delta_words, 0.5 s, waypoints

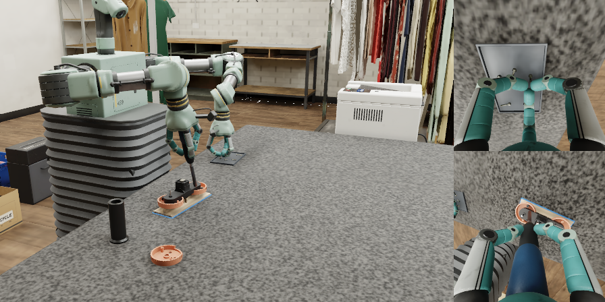R -111 386 1248, 14 95 29, -65 30 -70, 22, tips 0 -19 145, 16 8 146, -16 12 145. L -19 543 1688, 0 100 1, -99 0 -15, 6, tips 0 11 132, 10 -6 133, -9 -6 132. Base. Camera 555, 0 30 96, 100 0 0

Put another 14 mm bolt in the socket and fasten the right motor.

R up 1 tipaway 0 close 15t500524486i470484478m528480479 L down 8 away 1 close 1t500500500i500500500m500501500 B500500500
